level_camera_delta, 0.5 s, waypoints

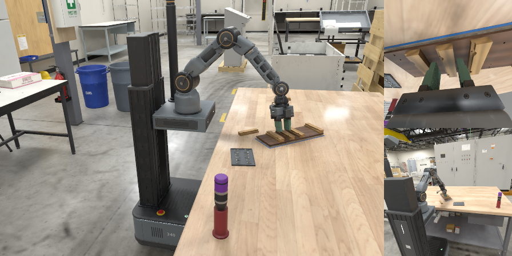R 420 568 1342, 9 97 -24, 92 1 38, 38. Base. Camera 616, -1 38 92, 100 3 0

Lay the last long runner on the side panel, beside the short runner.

R545485673495456492513 B500500500
